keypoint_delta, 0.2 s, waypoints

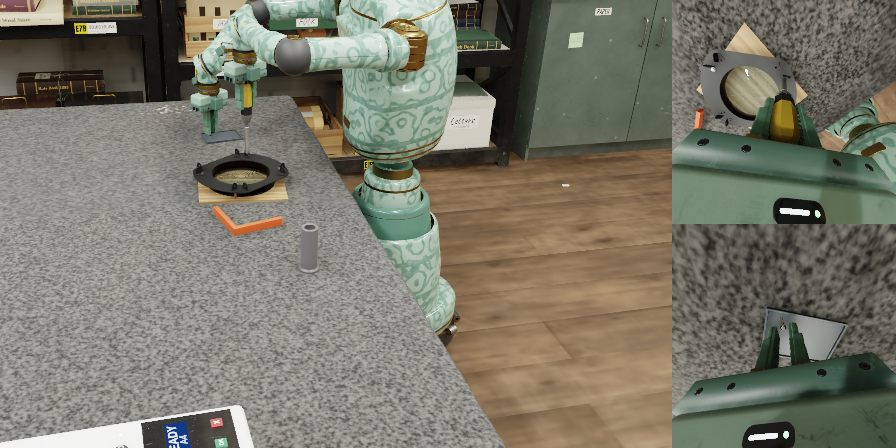R -353 951 2368, 1 100 -1, 66 0 75, 15. L -219 779 2141, 0 100 0, 72 0 69, 29. Base. Camera 975, 2 47 88, 100 -4 0

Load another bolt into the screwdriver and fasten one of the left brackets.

R500500500 L501502502492499491506499505 B500500500
